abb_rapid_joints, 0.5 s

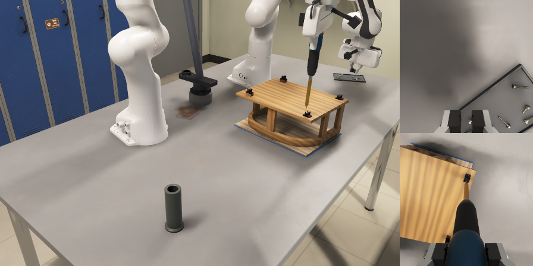R joints 18 -5 11 119 1 65 18, 524 -105 362, 1 0 -100, 19 -98 0, 34. L joints -15 22 -24 136 27 37 13, 415 658 65, -5 -20 -98, -97 26 0, 10. Camera 939 -1093 620, -58 67 -47, 76 65 0
T_ROB_R: MoveAbsJ [17.9,-4.5,10.7,119.4,0.8,64.7,17.6], vmax, fine, tool0;
T_ROB_R: g_MoveTo 34.3;
T_ROB_L: MoveAbsJ [-15.2,22.0,-24.3,135.7,27.1,37.1,13.1], vmax, fine, tool0;
T_ROB_L: g_MoveTo 9.8;

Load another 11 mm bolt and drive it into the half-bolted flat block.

T_ROB_R: MoveAbsJ [17.8,-4.6,10.7,119.4,0.9,64.8,17.6], vmax, fine, tool0;
T_ROB_R: g_MoveTo 0.3;
T_ROB_L: MoveAbsJ [-18.6,28.4,-25.5,133.4,30.5,23.7,5.6], vmax, fine, tool0;
T_ROB_L: g_MoveTo 9.9;
